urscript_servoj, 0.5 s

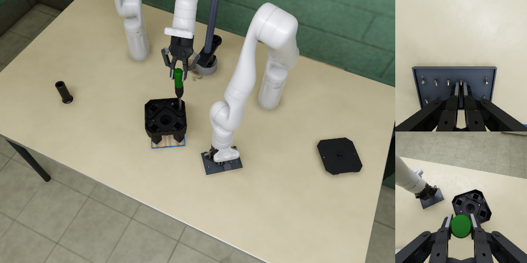R joints 35 13 -43 102 43 61 96, 334 39 1084, 52 11 -85, 21 -98 0, 31. L joints 4 37 -9 118 14 25 -62, 436 258 788, 0 0 -100, 62 -79 0, 5. Camera 1017 433 1987, -47 -22 -85, -43 90 1
servoj([0.6143, 0.2190, -0.7530, 1.7796, 0.7564, 1.0705, 1.6784]) # right
rq_move(164) # right
servoj([0.0696, 0.6544, -0.1644, 2.0631, 0.2379, 0.4436, -1.0812]) # left
rq_move(240) # left

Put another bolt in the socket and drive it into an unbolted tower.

servoj([0.6096, 0.2221, -0.7514, 1.7971, 0.7559, 1.0478, 1.6691]) # right
rq_move(255) # right
servoj([0.0706, 0.6549, -0.1635, 2.0635, 0.2383, 0.4424, -1.0820]) # left
rq_move(232) # left
